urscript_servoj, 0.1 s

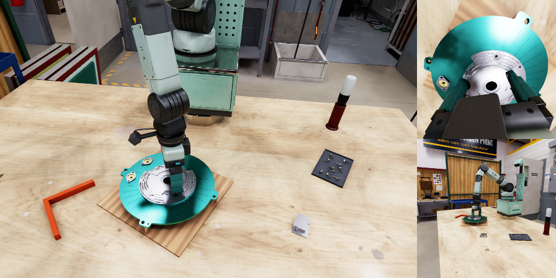R joints 14 51 17 118 -52 16 -64, 417 -27 61, 4 1 -100, 93 37 4, 90. Camera 916 107 600, -78 -6 -62, -11 99 3
servoj([0.2479, 0.8856, 0.3030, 2.0640, -0.9161, 0.2779, -1.1100])
rq_move(11)

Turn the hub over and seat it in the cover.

servoj([0.2503, 0.8836, 0.3061, 2.0647, -0.9150, 0.2806, -1.1115])
rq_move(0)
